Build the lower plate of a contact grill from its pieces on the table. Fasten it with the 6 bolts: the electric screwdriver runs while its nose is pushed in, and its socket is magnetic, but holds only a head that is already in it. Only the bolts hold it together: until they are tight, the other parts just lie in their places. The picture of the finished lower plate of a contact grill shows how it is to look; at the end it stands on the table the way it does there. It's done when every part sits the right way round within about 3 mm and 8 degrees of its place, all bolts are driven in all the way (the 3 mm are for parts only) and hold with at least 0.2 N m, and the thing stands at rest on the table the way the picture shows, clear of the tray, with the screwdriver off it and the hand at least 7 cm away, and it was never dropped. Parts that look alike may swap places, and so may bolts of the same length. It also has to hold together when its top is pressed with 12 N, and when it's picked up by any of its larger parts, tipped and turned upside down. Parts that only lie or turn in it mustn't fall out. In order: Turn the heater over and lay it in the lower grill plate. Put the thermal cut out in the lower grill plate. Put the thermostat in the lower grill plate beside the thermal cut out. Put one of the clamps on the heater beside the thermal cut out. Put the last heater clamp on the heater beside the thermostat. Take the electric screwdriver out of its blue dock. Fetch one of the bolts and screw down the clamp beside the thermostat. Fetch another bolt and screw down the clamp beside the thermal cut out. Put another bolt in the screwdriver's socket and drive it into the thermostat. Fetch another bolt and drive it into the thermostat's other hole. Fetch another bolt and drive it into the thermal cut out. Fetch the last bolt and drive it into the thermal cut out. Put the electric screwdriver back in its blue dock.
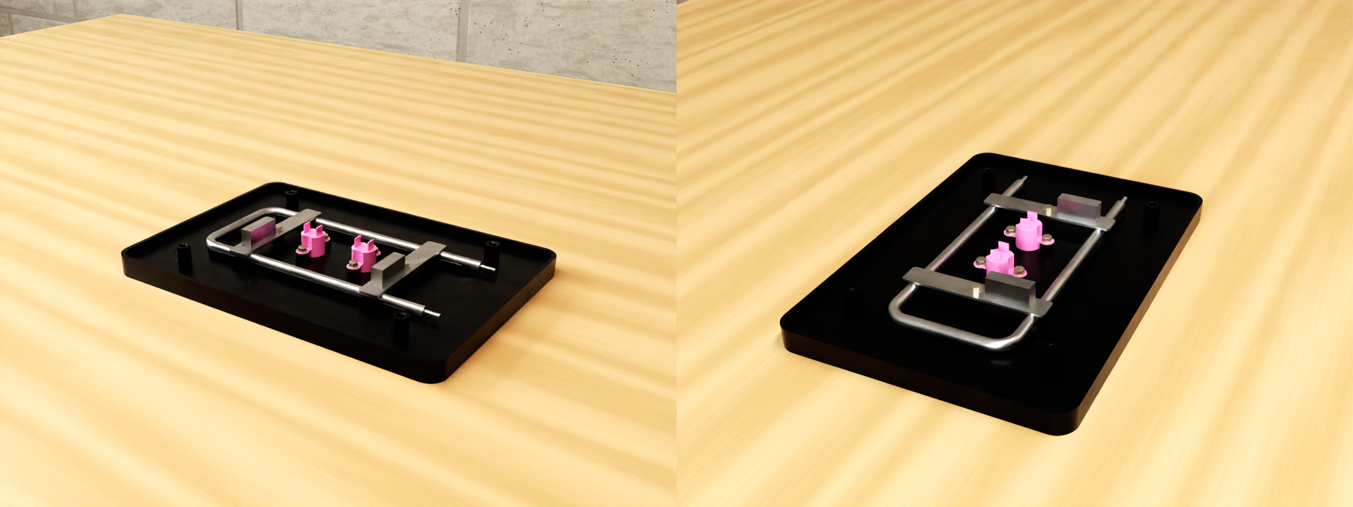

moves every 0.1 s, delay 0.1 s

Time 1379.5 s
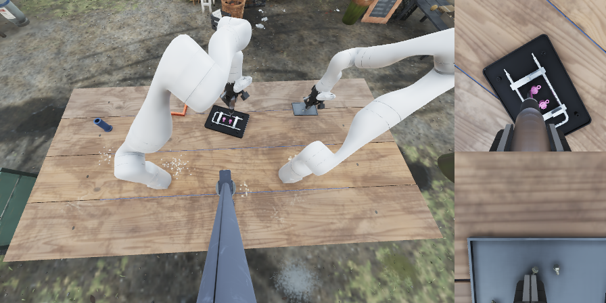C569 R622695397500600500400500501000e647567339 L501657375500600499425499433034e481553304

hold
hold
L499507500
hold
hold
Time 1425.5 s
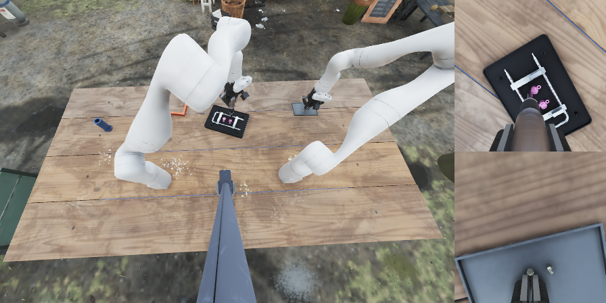C569 R621696396500600500403500525002e643564341 L501657375501600499425500434034e481552304

R493481500500502501500 L499484502
R482472500499504504500 L499472508
R468472501498508508500 L499461518
R457478502497513513500 L499459532
R451486502496516518500 L499462540
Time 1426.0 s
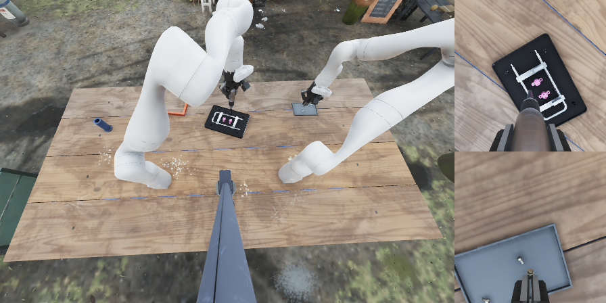C569 R611685396493600499406493533002e641560337 L501644380500600499425499434034e479551305

R449489502495517519500 L498464542
R449491503494518520500 L498469538
R447494503492517520500 L499477533
R447497503491517520500 L499487525
R445499504490516519500 L499499514
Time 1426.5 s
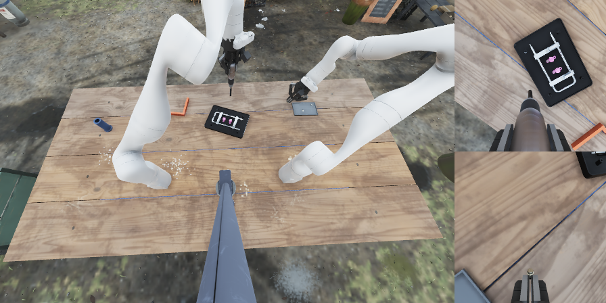C569 R585680398460591496427471562002e645565338 L501629399500600499425499433034e476556324

R445499504489515518500 L500506505
R444498504488515519500
R445496505488515519500 L500500500
R446497503486513519500
R447496503485512518500
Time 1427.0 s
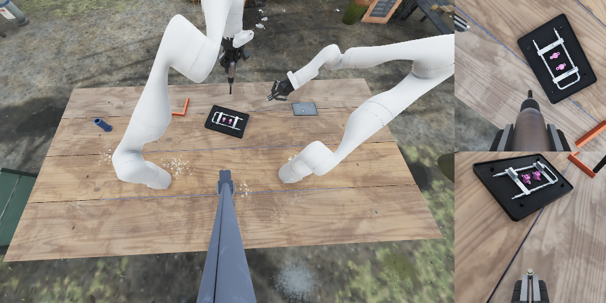C569 R556678400431572493458468585002e650579348 L500630401500600499425499433034e476558328

R446496502485512518500
R446495502485511518500
R447494501483510518500
R449494502483509517500
R451495502484507516500
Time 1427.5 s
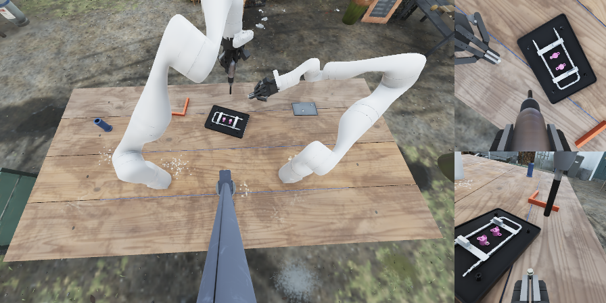C569 R531676401412547492482483597002e651601360 L500630401500600499425499433034e476558327

R454498501486505514500
R460500501491504510500
R468502501495502505500
R479503500
R487503499
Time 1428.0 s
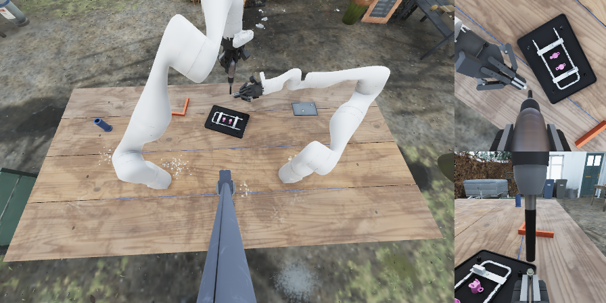C569 R508675402404526491491502600002e646621370 L500630401500600499425499433034e476558327

hold
R498500500
hold
hold
hold
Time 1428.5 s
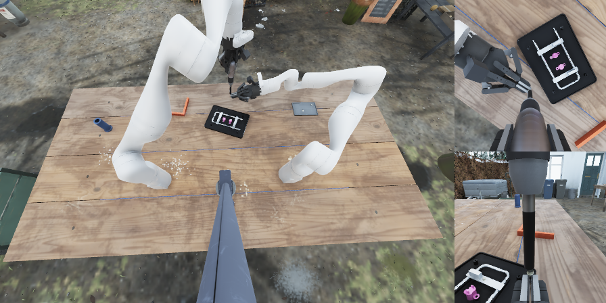C569 R506676402404526491491502600002e644623372 L500630401500600499425499433034e476558328

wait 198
L501500500
hold
L501501500
hold
L500501500
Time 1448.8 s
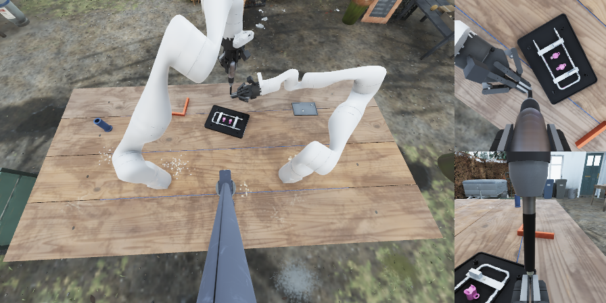C569 R506676402404526491491502600002e644623372 L501631401500600499425499433034e476558328

L500501501
hold
L500500500
L500500500
L501500500
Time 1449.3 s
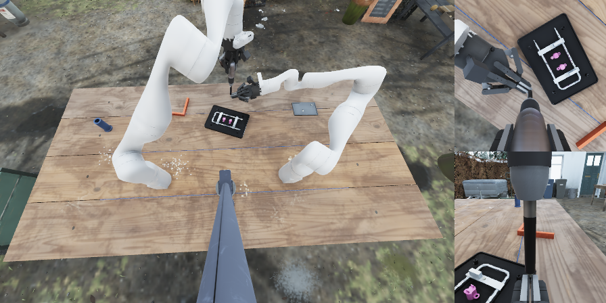C569 R506676402404526491491502600002e644623372 L501632402500600499425500433034e477558328

hold
L500501501
R500500499500500501500 L499501501
L498500500
R500499499 L498500499
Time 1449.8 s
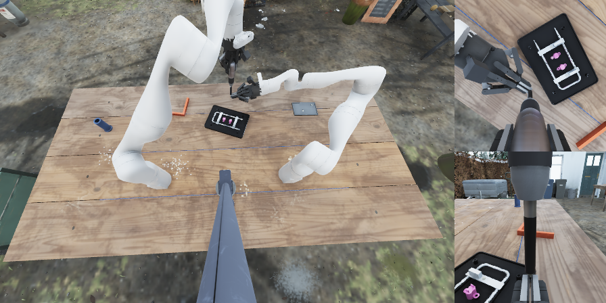C569 R506676402404526491492502600002e644623371 L501632402500600498425499434034e477559328

L500500498
hold
L501500500
L501500501500502500500
L500500501500508500500
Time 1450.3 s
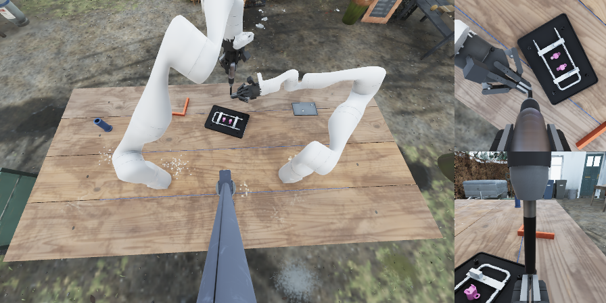C569 R506676402404526491492502600002e644623371 L501632401500600499425499434034e477558327

L500500501500514500500
L500500501500516500500
L500500501500515500500
L500500500500515500500
L500499500500512500500
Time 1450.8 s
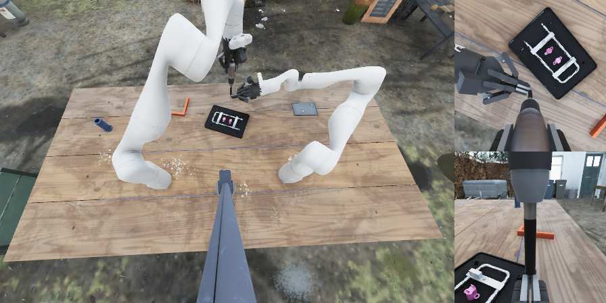C569 R506676402404526491492502600002e644623371 L501632402500600499411499454034e476558328

L500500500500501500500
L500500500500492500500
L500500500501487500500
L500500500501489500500
L500500500500497500500
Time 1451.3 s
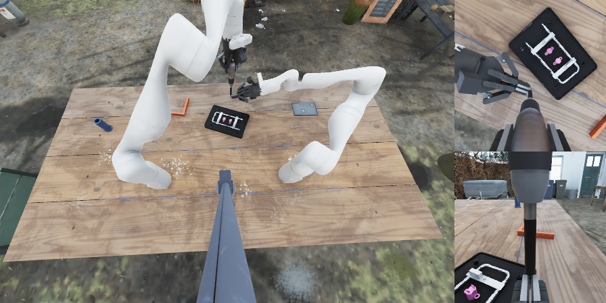C569 R506676402404526491491502600002e644623371 L501632402500600499414499449034e476558328

L500501500500503500500
L500501500
hold
hold
hold
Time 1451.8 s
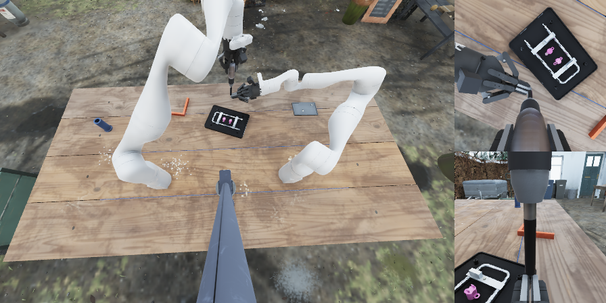C569 R506676402404526491492502600002e644623371 L501632402500600499413499450034e476558328

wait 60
R500499500500500500514
R500499500500500500503
R501499500 L500499500
R508499501 L500494497
R518499502501500500500 L500489492
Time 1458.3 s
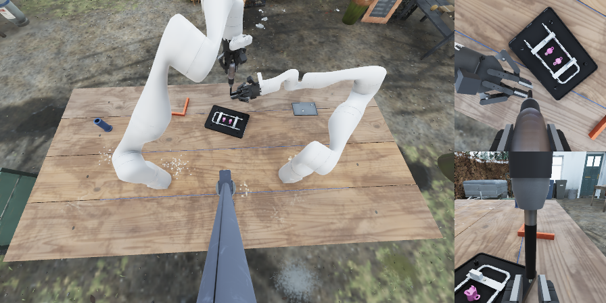C569 R506675402404526491491502600009e644623371 L501633402500600498413499450034e476558328

R532498502503500498500 L499495480
R540497499507498495500 L499508468
R543499498513496491500 L501516458e505485458
R541501498517493488500 L500518455
R541501498519491486500e503453483 L499520456
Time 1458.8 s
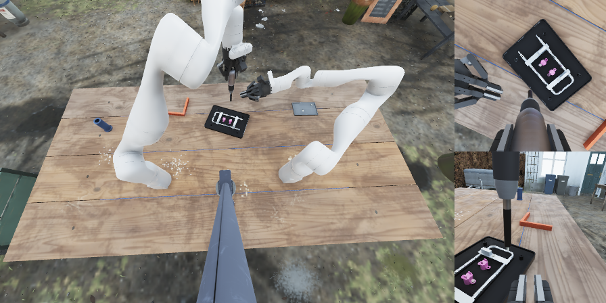C569 R522674402406533492489492599008e652614363 L501634390501600499413500450034e476552315

R540501498519490486500 L499519461
R539501498519489486500 L499518468
R539503498518488485500 L500517476
R539503497518487485500 L500514487
R540503496517487485500 L500510496
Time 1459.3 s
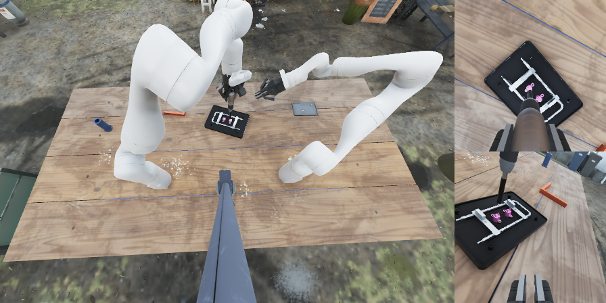C569 R543675401419558492467465587008e654593353 L500645371500600499413500450034e475547299

R540502496516486485500 L500505500
R540502497515485485500 L500501500
R541503497514484485500
R542503498514483485500
R542502499513483485500
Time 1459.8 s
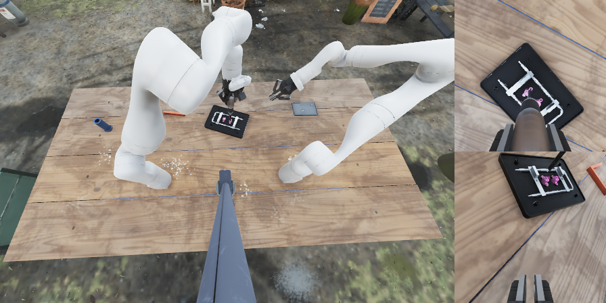C569 R564676399438578494436455563008e652579344 L500648370500600499413499450034e476547298

R541501498511483485500
R541501498510482484500
R541502498510481484500
R540504498509480484500
R540506498507481484500
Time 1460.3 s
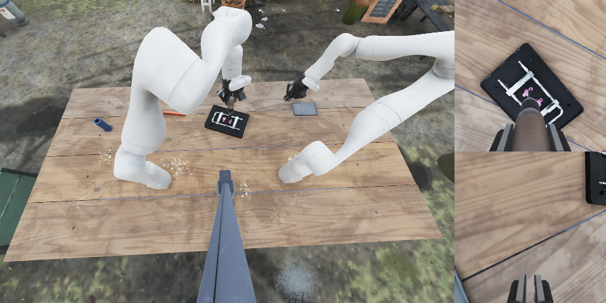C569 R585677397463593496411465529008e650569337 L500648370500600499413499450034e476547298

R538507499506481484500
R538510498505480484500
R537512498504481485500
R535515498503483487500
R527520498502488490500
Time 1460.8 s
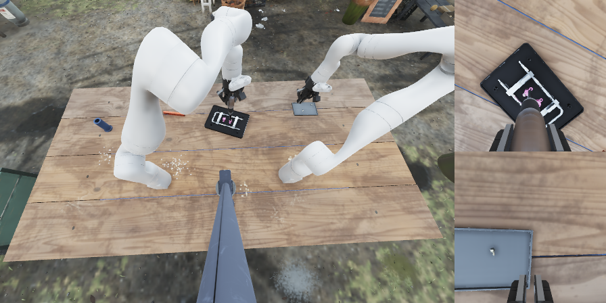C569 R605681396490600499401490492008e647564336 L500648370500600499413499450034e476547298

R517524498501493494500
R508521500
R503514501
R500507501
R500503499
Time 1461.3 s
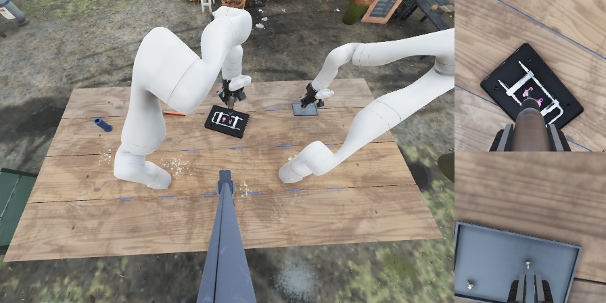C569 R614691396500600500402500480008e647568339 L500648370500600499413499450034e476547298

hold
hold
hold
hold
hold
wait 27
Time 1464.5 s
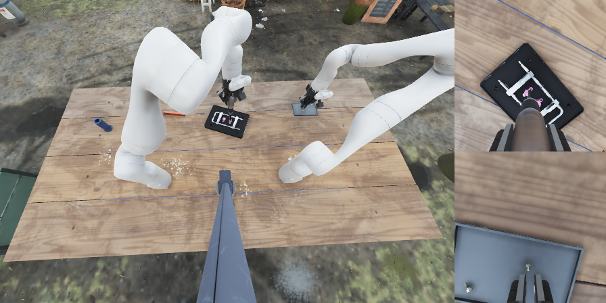C569 R614692395500600500402500480008e647568339 L500648370500600499413499450034e476547298

hold
hold
hold
hold
hold
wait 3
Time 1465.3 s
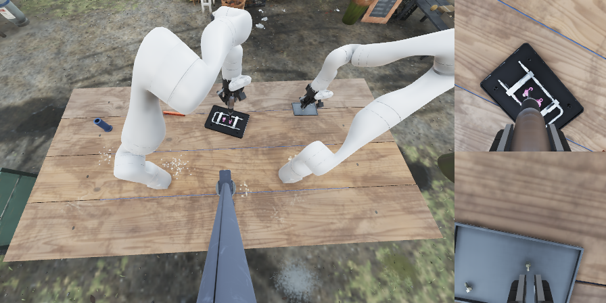C569 R614692395500600500402500480008e647568339 L500648370500600499413499450034e476547298

hold
hold
hold
hold
hold
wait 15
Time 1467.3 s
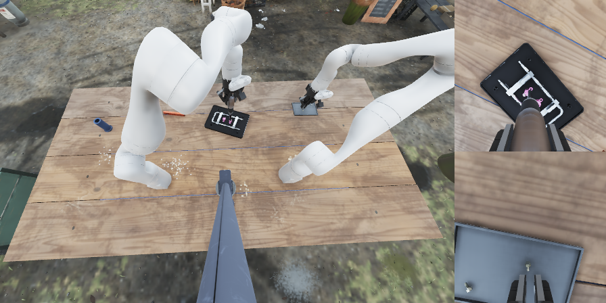C569 R614692395500600500402500480008e647568339 L500648370500600499413499450034e476547298

hold
hold
hold
hold
hold
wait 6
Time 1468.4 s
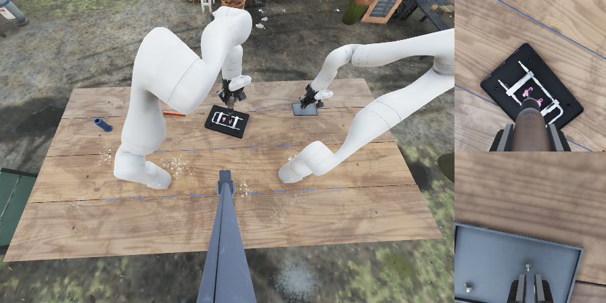C569 R614692395500600500402500480008e647568339 L500648370500600499413499450034e476547298

hold
hold
hold
hold
hold
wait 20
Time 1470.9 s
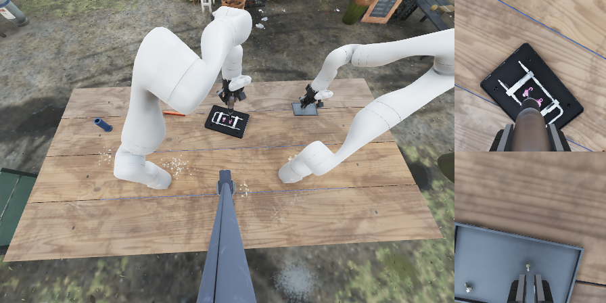C569 R614692395500600500402500480008e647568339 L500648370500600499413499450034e476547298

hold
hold
hold
hold
hold
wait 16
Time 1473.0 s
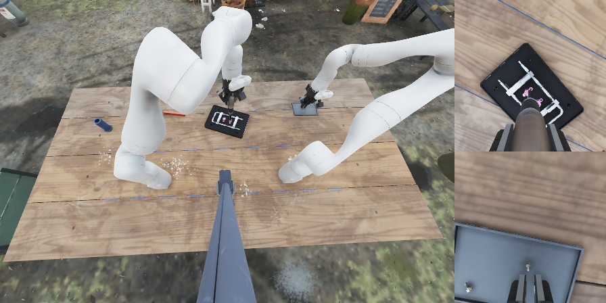C569 R614692395500600500402500480008e647568339 L500648370500600499413499450034e476547298

hold
hold
hold
hold
hold
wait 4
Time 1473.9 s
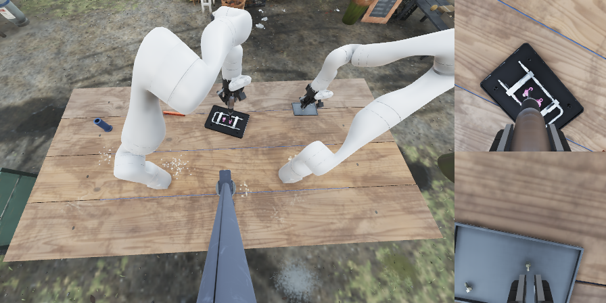C569 R614692395500600500402500480008e647568339 L500648370500600499413499450034e476547298

hold
hold
hold
hold
hold
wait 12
